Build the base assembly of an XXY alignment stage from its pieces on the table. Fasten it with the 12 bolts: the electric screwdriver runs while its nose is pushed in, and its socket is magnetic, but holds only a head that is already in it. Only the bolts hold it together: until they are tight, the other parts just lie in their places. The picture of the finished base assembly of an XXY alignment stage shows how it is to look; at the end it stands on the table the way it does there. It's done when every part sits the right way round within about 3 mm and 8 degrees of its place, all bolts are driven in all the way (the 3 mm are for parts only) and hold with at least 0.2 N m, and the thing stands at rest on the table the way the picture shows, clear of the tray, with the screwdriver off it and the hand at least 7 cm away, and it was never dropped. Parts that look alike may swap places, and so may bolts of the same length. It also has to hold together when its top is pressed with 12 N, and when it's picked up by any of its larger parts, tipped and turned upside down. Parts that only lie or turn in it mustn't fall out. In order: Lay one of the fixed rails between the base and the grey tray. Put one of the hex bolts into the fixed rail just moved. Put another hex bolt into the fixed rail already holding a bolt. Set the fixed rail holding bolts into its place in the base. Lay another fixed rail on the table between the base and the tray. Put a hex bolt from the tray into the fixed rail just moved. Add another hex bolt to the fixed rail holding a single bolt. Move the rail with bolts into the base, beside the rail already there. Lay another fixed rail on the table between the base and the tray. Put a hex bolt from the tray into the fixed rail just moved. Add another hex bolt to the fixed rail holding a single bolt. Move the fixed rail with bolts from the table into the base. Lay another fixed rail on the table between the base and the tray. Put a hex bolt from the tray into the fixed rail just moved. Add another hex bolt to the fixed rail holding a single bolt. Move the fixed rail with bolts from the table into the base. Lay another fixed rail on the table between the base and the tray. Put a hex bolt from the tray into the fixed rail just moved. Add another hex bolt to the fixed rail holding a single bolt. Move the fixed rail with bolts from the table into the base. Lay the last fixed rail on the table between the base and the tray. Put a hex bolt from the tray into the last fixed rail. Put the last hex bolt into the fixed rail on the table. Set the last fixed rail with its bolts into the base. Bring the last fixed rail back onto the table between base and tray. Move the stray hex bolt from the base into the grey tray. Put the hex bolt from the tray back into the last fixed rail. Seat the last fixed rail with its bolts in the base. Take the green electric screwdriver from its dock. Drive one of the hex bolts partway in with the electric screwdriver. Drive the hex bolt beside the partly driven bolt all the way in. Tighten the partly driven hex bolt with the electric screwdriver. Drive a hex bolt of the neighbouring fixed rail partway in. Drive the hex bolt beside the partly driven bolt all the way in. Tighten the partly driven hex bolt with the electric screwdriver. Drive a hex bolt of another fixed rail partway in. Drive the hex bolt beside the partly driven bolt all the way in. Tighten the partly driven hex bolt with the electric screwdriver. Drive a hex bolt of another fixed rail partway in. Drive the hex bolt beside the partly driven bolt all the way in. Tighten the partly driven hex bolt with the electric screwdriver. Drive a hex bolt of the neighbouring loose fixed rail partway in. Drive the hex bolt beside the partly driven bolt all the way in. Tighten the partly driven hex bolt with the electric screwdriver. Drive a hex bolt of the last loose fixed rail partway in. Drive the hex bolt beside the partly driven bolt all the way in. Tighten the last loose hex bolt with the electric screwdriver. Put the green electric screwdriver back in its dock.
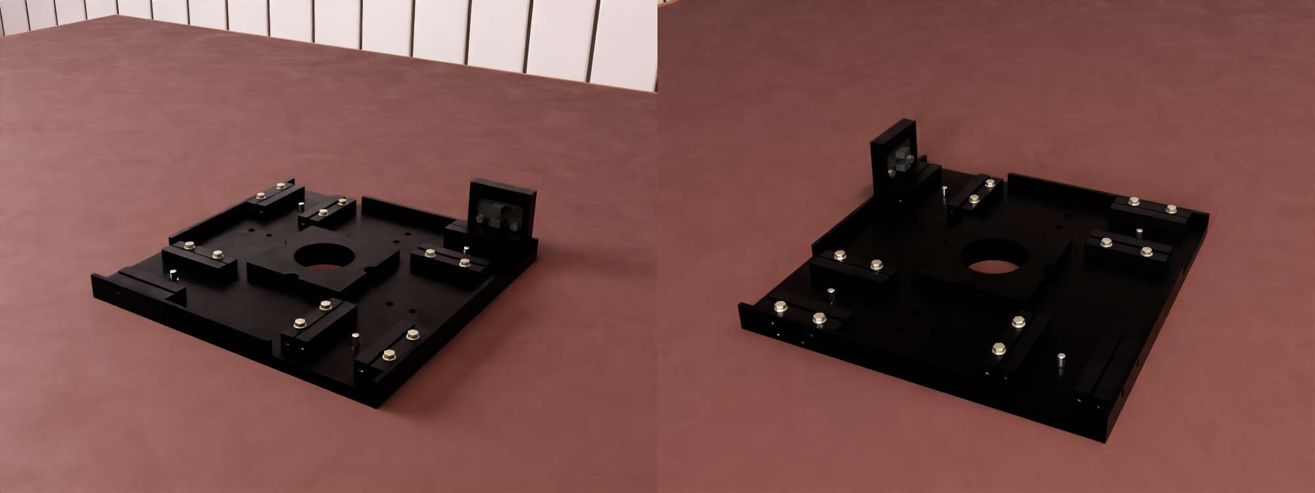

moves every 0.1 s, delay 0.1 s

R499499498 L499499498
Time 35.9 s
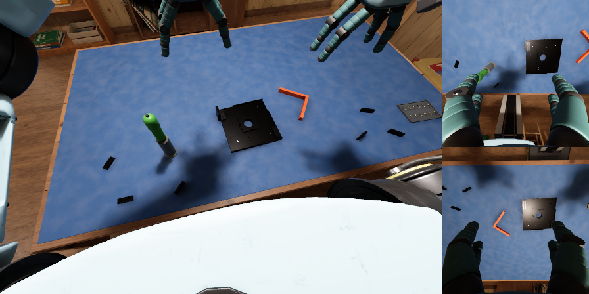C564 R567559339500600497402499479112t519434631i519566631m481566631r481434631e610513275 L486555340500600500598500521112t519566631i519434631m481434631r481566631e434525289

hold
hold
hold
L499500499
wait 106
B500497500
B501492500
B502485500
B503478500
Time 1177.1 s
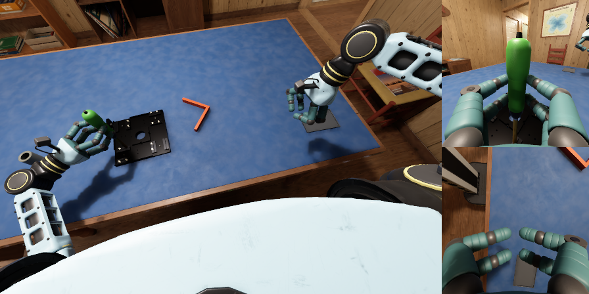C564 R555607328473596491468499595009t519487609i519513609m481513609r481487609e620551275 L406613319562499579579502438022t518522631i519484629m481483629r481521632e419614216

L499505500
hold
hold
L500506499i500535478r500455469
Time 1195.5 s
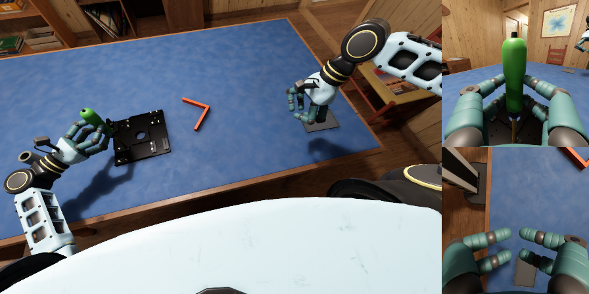C564 R555606328473596491468499595009t519487609i519513609m481513609r481487609e620551275 L406613319562499579579501438022t519518629i519479631m481479632r481518629e420614217

Li501543471m501544471r501460473
Li501543471m501544471r501460473
Li501543471m501544471r501460473
Li501543471m501544471r501460473
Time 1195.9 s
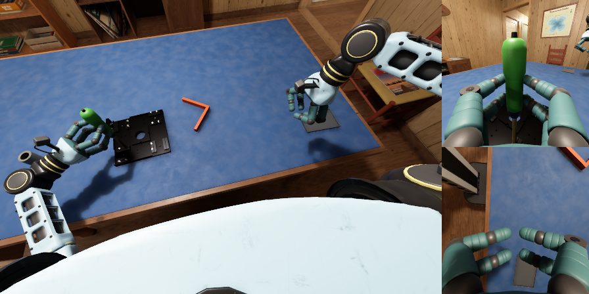C564 R555606328473596491468499595009t519487609i519513609m481513609r481487609e620551275 L406613319562499579579501438022t519518629i519479631m481479632r481518629e420614217

Lm501544471
Lm501544471
Li501543470
Li501543470
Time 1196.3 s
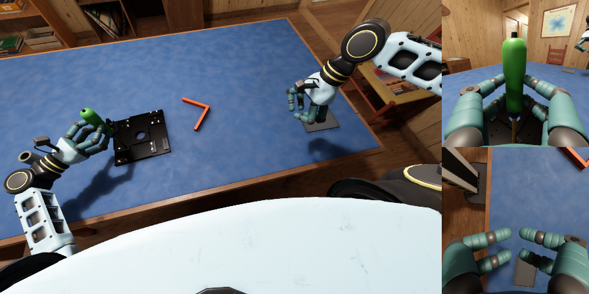C564 R555606328473596491468499595009t519487609i519513609m481513609r481487609e620551275 L406613319562499579579501438022t519518629i519479631m481479632r481518629e420614217

Lm501544471r501460474
Li501543470m501544470r501460474
Li501543470m501544470r501460474
Li501543470r501460474
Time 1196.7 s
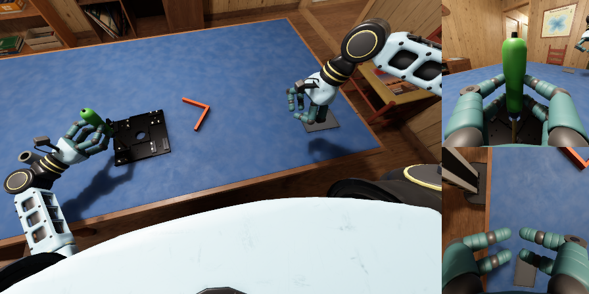C564 R555606328473596491468499595009t519487609i519513609m481513609r481487609e620551275 L406613319562499579579501438022t519518629i519480631m481480631r481518630e420614217

Lm501544471r501460474
Lm501543471r501460474
Lm501543471r501460474
Lm501544471r501460474
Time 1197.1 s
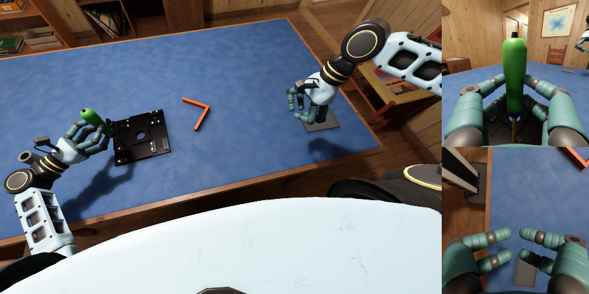C564 R555606328473596491468499595009t519487609i519513609m481513609r481487609e620551275 L406613319562499579579501438022t519518629i519480631m481480631r481518630e420614217

Lm501544471r501460474
Lt500477491i501543470m501544471r501460474
Li501543470m501544471r501460474
Li501543470r501460474
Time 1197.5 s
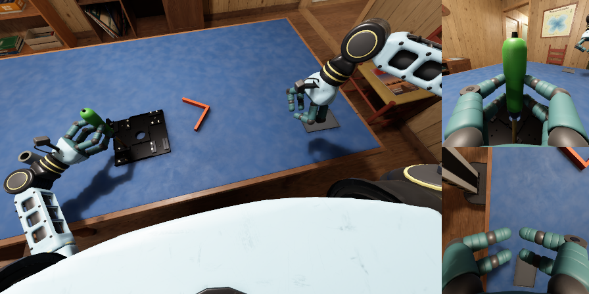C564 R555606328473596491468499595009t519487609i519513609m481513609r481487609e620551275 L406613319562499579579501438022t519518629i519480631m481480631r481518630e420614217

Lt499476490m501543471r501460474
Lm501543471r501460474
Lm501543471r501460474
Lm501543471r501460474
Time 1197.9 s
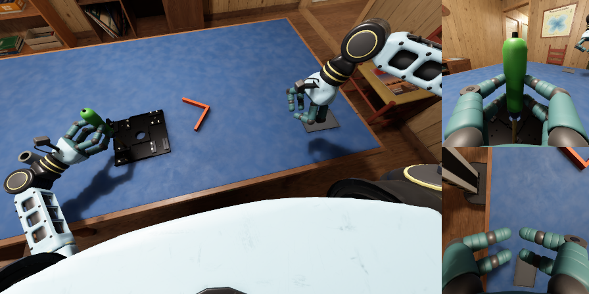C564 R555606328473596491468499595009t519487609i519513609m481513609r481487609e620551275 L406613319562499579579501438022t518518630i519480631m481480631r481518630e420614217

Lm501543471r501460474
Li501542470m501543471r501460474
Lt500476490i501542470m501543471r501460474
Li501542470m501543471r501460474
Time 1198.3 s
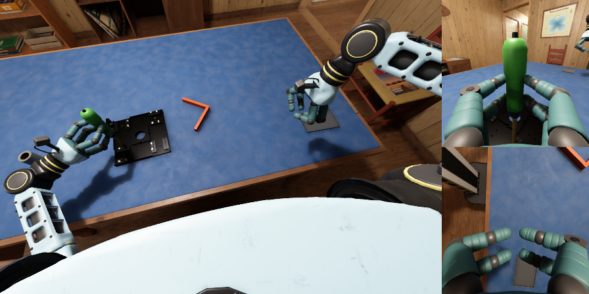C564 R555606328473596491468499595009t519487609i519513609m481513609r481487609e620551275 L406613319562499579579501438022t518518630i519480631m481480631r481518630e420614217

Li501542470r501460474
Li501542470r501460474
Li501542470r501460474
Li501542470m501543470r501460474
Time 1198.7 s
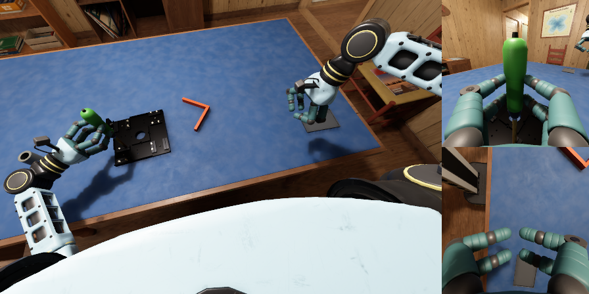C564 R555606328473596491468499595009t519487609i519513609m481513609r481487609e620551275 L406613319562499579579501438022t519519630i519480631m481480631r481518630e420614217

Li501542470m501543470r501460474
Li501542470m501543470r501460474
Li501542470r501460474
L499503500i501542470r501460474
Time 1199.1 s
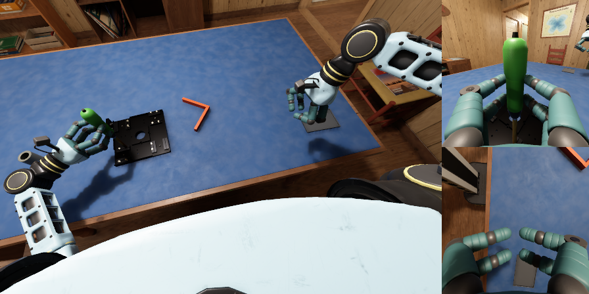C564 R555606328473596491468499595009t519487609i519513609m481513609r481487609e620551275 L406613319562499579579501438022t519519630i519480631m481480631r481519630e420614217

L499501500i501542470r501460474
L499499499i501542470r501460474
L499497499i501542470r501460474
L499497499i501542470r501460474
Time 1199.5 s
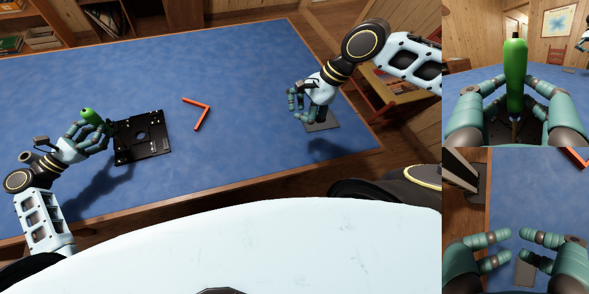C564 R555606328473596491468500595009t519487609i519513609m481513609r481487609e620551275 L406612319562500579579501438022t519519630i519480631m481480631r481519630e420614217

L499497499i501542470r501460474
L499497499i501542470r501460474
Li501542470r501460474
Li501542470r501460474
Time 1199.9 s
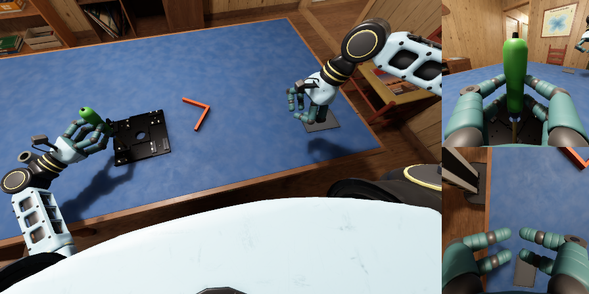C564 R555606328473596491468500595009t519487609i519513609m481513609r481487609e620551274 L406611319562500579579500438022t518519630i519480631m481480631r481519630e420614216

Li501542470r501459474
Li501542470r501459474
Li501542470r501459474
Li501542471m501542471r501459474
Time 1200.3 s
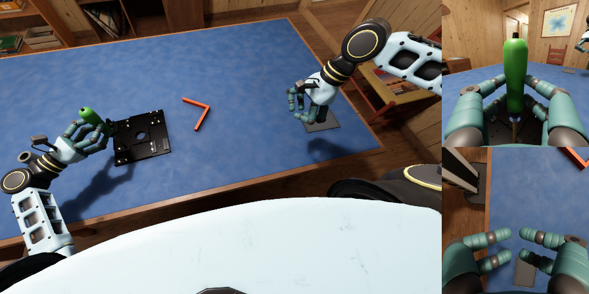C564 R555606328473596491468500595009t519487609i519513609m481513609r481487609e621551274 L406611319562500579579500438022t518519630i519481631m481481631r481519630e420614216

Lt500475489i501542471m501542471r501459474
Li501542471m501542471r501459474
Li501542471m501542471r501459474
Li501542471m501542471r501459474
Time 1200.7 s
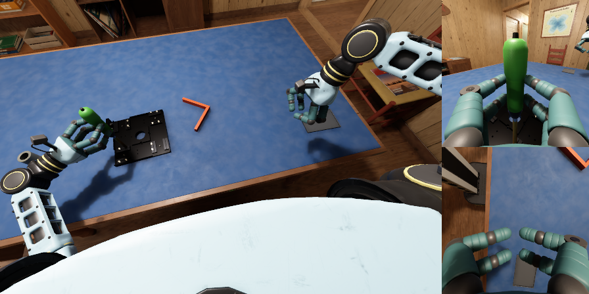C564 R555606328473596491468500595009t519487609i519513609m481513609r481487609e621551274 L406611319562500579579500438022t518519630i519481631m481481631r481519630e420614216

Li501542471m501542471r501459474
Lm501542471r501459474
Lm501542471r501459474
Lm501542471r501459474
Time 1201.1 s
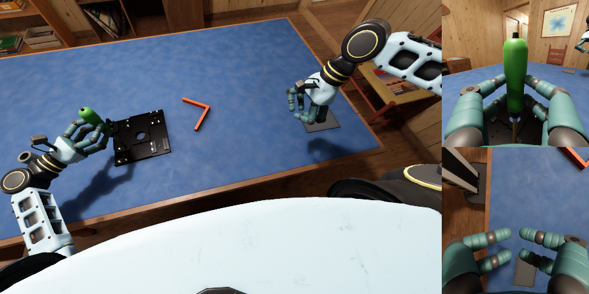C564 R555606328473596491468500595009t519487609i519513609m481513609r481487609e621551274 L406611319562500579579500438022t518519630i519481631m481481631r481519630e420614216

L500501498500500501500m501542471r501459474
L500503498r501459474
L500506498r501459474
L500508498r501459474
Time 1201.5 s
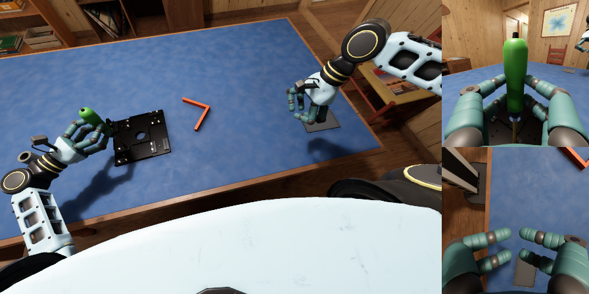C564 R555606328473596491468499595009t519487609i519513609m481513609r481487609e621551274 L406612319562500579579501438022t518519630i519481631m481481631r481519630e420614216

L500509499r501459474
Lr501459474
Li501540472m501541472
Lt500470486i501535477m501536477r501454470
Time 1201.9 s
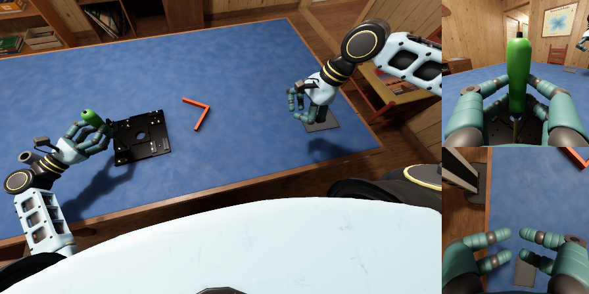C564 R555607328473596491468499595009t519487609i519513609m481513609r481487609e620551275 L406613319561500579579501439022t518524632i519486627m481486627r481523633e421614217

Li501532480m501534480r501454470
Lr501453469
hold
L500505499499500500500t500469485i501535478m501536477
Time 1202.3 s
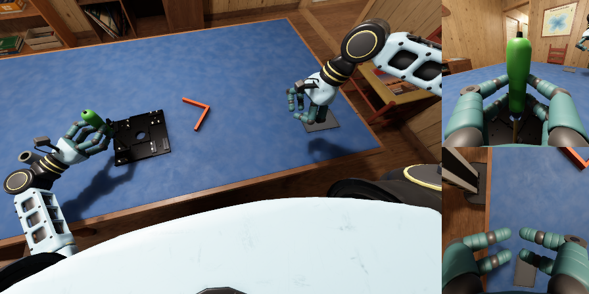C564 R555607328473596491468499595009t519487609i519513609m481513609r481487609e620551275 L406613319561500579579502439022t519522631i519484628m481484629r481522632e420614217

hold
Lt500470486
Lt500471486m501537477
Lm501537477
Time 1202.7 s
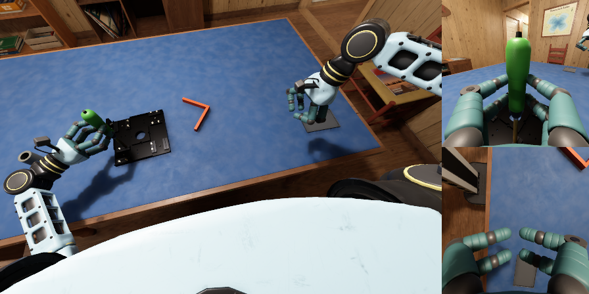C564 R555606328473596491468499595009t519487609i519513609m481513609r481487609e620551275 L406613319561500579579502439022t519522631i519484629m481483629r481522632e420614217

Lt500470486m501537477
L499506499m501537477
Lm501537477
L499505499m501537477r501455469
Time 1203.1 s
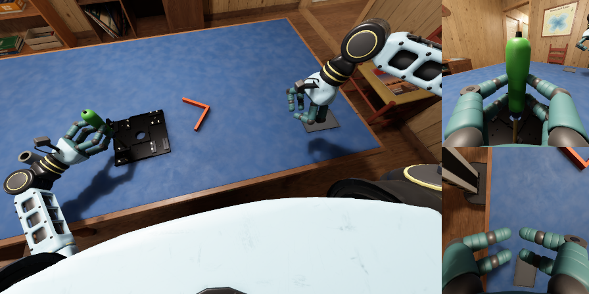C564 R555606328473596491468499595009t519487609i519513609m481513609r481487609e620551275 L406613319561500579579502439022t519522631i519484629m481483629r481522632e420614217

Lm501537477r501455469
Li501535478r501455469
Lr501455469
Li501536478m501537478r501455469
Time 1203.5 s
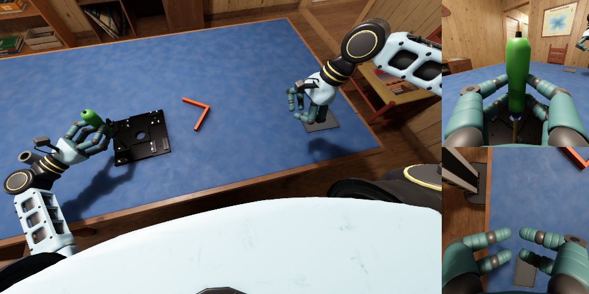C564 R555606328473596491468499595009t519487609i519513609m481513609r481487609e620551275 L406613319561500579579502439022t519522631i519484629m481483629r481521632e420614217

Li501535478m501537478r501455469
Li501536478m501537478r501455469
Li501536477m501537477r501455469
Li501536478m501538477r501455469
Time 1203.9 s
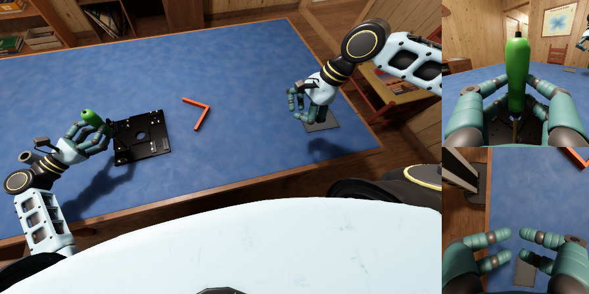C564 R555606328473596491468499595009t519487609i519513609m481513609r481487609e620551275 L406613319561500579579502439022t519521631i519483629m481483630r481521632e420614217

Li501536477m501538477r501455469
Li501536478m501538477r501455469
Lt499470486i501536478m501538477r501455469e504501503
Li501536478m501537477r501455469
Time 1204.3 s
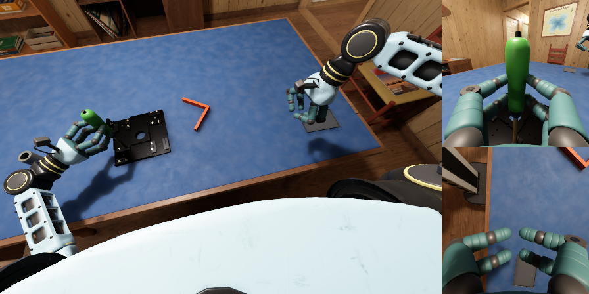C564 R555606328473596491468499595009t519487609i519513609m481513609r481487609e620551275 L406613319561500579579502439022t519521631i519483629m481483630r481521632e420614217

Li501536478m501538477r501455469
Li501536478m501538477r501456469
Li501536478m501538477r501456469
Li501536478m501538477r501456469
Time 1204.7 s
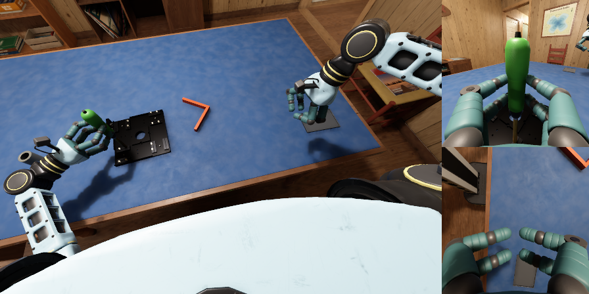C564 R555607328473596491468499595009t519487609i519513609m481513609r481487609e620551275 L406613319561500579579501439022t518521631i519483629m481483630r481521631e421615218

Li501536477m501538477r501456469
Lt500471485i501536477m501538477r501456469
Lm501538477r501456469
Li501537478m501538477r501456469
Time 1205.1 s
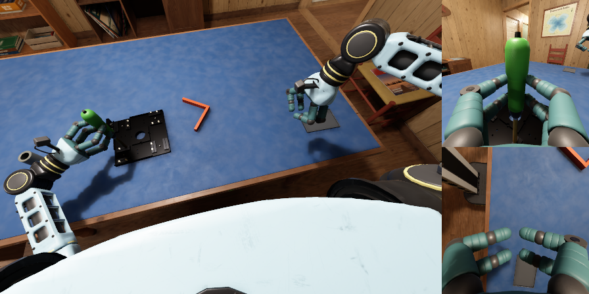C564 R555607328473596491468499595009t519487609i519513609m481513609r481487609e620551275 L406613319561500579579501439022t518521631i519482629m481482630r481520631e421615218

Li501537477r501456469
Lt500472486i501537477m501539476r501456469
Li501538477m501539476
Li501538477m501539476
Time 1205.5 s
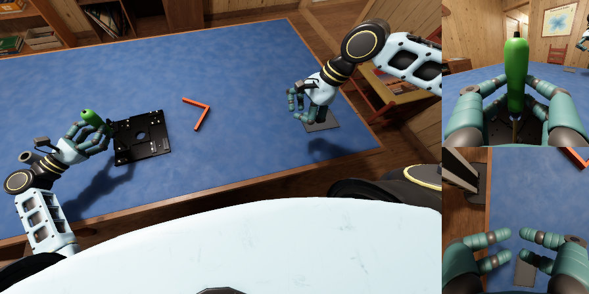C564 R555607328473596491468499595009t519487609i519513609m481513609r481487609e620551275 L406613319561500579579501439022t519520630i519482630m481482630r481520631e421615218

Li501538477m501539476
Li501538477m501539476
Li501538477m501539476
Li501538477m501539476
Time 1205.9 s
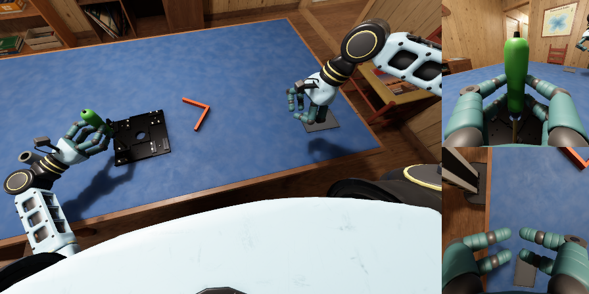C564 R555607328473596491468499595009t519487609i519513609m481513609r481487609e620551275 L406613319561500579579501439022t519520630i519482630m481482630r481520631e421615218

Li501538477m501539476r501456469
Li501538477m501539476r501456469
Li501538477m501539476r501456469
Li501538477m501539476r501456469
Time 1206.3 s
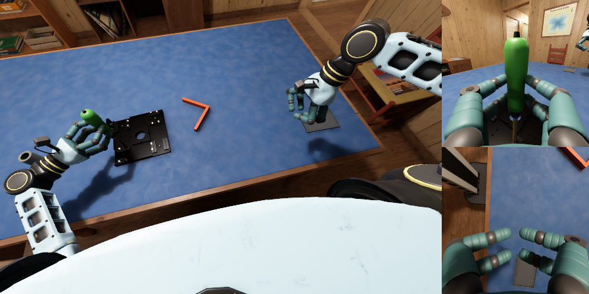C564 R555607328473596491468499595009t519487609i519513609m481513609r481487609e620551275 L406613319561500579579501439022t519520630i519482630m481482630r481520631e421615218

Li501538477m501539476r501456469
Li501538477m501539476r501456469
Li501538477m501539476r501456469
Li501538477m501539476r501456469
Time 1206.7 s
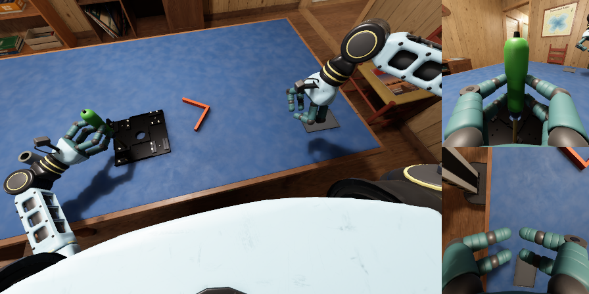C564 R555607328473596491468499595009t519487609i519513609m481513609r481487609e620551275 L406613319561500579579501439022t519520630i519482630m481482630r481520631e421615218

Li501538477m501539476r501456469
Li501538477m501539476r501456469
Li501538477m501539476r501456469
Li501538477m501539476r501456469
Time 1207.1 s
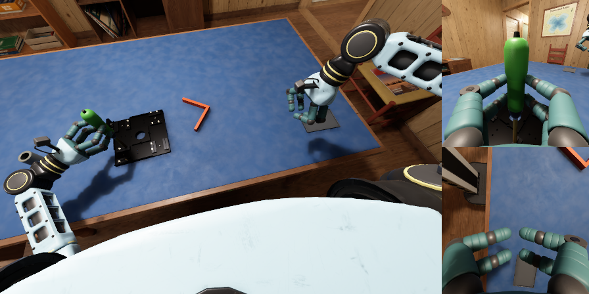C564 R555607328473596491468499595009t519487609i519513609m481513609r481487609e620551275 L406613319561500579579501439022t519520630i519482630m481482630r481520631e421615218

Li501538477m501539476r501456469
Li501538477m501539476r501456469
Li501538477m501539476r501456469
Li501538477m501539476r501456469
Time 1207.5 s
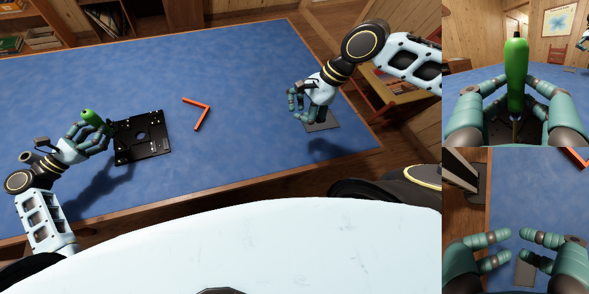C564 R555607328473596491468499595009t519487609i519513609m481513609r481487609e620551275 L406613319561500579579501439022t519520630i519482630m481482630r481520631e421615218

Li501538477m501539476r501456469
Li501538477m501539476r501456469
Li501538477m501539476
Li501538477m501539476
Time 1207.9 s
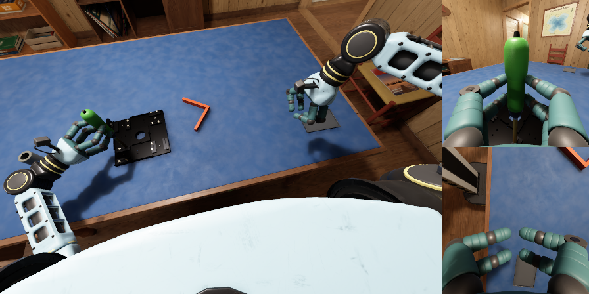C564 R555607328473596491468499595009t519487609i519513609m481513609r481487609e620551275 L406613319561500579579501439022t519520630i519482630m481482630r481520631e421615218

Li501538477m501539476
Li501538478m501539477r501456469
Li501538478m501539477r501456469
Li501538477m501539476
